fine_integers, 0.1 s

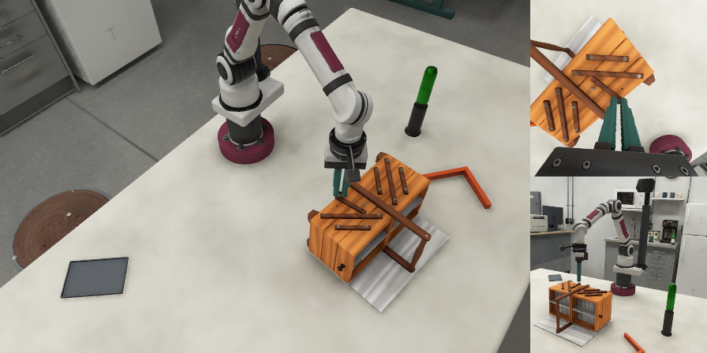R 390 -105 184, 0 0 -100, -82 -57 0, 6. Camera 645 -603 921, -44 45 -78, 77 64 -6
39018,-10474,18390,-27824,14587,-18,609

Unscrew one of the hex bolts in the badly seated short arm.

39019,-10464,18304,-27821,14589,-21,498
